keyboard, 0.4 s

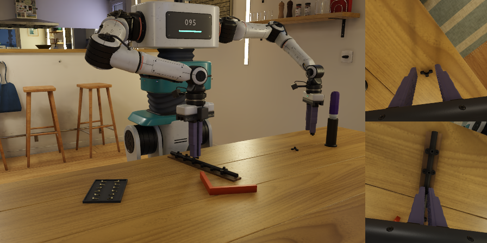R 42 334 1093, 0 100 0, 76 0 65, 7. L 583 349 1510, 0 100 0, 0 0 100, 41. Base. Camera 379, 0 20 98, 100 0 0

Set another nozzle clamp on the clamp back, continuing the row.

R> f2 x7 L> f4
